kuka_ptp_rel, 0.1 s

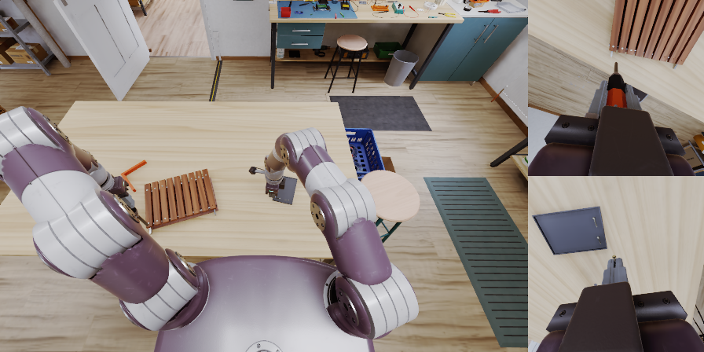R joints -21 66 18 72 1 25 119, 486 -25 865, -1 1 -100, -99 16 1, 2. L joints 47 26 33 89 0 32 -27, 340 474 1036, -1 0 -100, 33 -94 0, 31. Torso joints 851. Base. Camera 21 0 1714, 55 1 -84, 2 -100 0

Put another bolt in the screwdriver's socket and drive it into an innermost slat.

R: PTP_REL {A1 0.14, A2 0.16, A3 -0.06, A4 -0.18, A5 0.13, A6 0.11, A7 -0.25}
R: GRIP(0.4)
L: PTP_REL {A1 -0.20, A2 -0.02, A3 0.00, A4 0.02, A5 -0.12, A6 0.01, A7 0.29}
L: GRIP(0.0)
